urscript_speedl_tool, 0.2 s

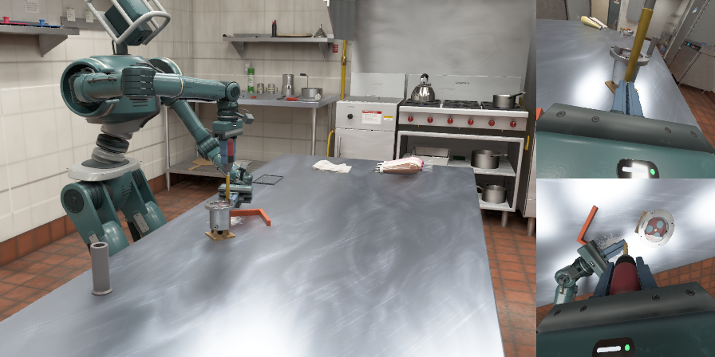R -120 332 1615, 0 100 -1, -43 -1 -90, 36. L -120 482 1625, -18 12 -98, -98 -1 18, 2. Base. Camera 553, 0 24 97, 100 -1 0

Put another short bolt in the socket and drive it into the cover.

speedl(in_tool([0.001, -0.001, 0.011, 0.00, 0.00, 0.00]), a=5) # right
rq_move(255) # right
speedl(in_tool([0.000, 0.000, 0.000, 0.00, 0.00, 0.00]), a=5) # left
rq_move(247) # left
set_base([0.000, 0.000, 0.00])
